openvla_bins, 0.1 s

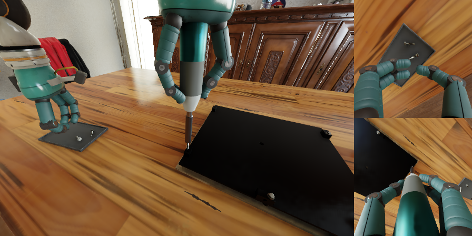R 22 -45 205, -2 84 54, -98 10 -18, 23, tips 0 -22 145, 12 19 146, -12 18 146. L -278 22 325, 3 84 54, 33 50 -80, 9, tips 0 14 129, 12 -12 130, -12 -13 130. Base. Camera 1001, 0 -84 -54

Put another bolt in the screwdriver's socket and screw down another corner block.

128 128 128 128 128 128 18 128 128 128 128 128 128 128 128 128 127 128 128 129 134 133 19 128 128 128 128 128 128 128 128 128 128 128 128
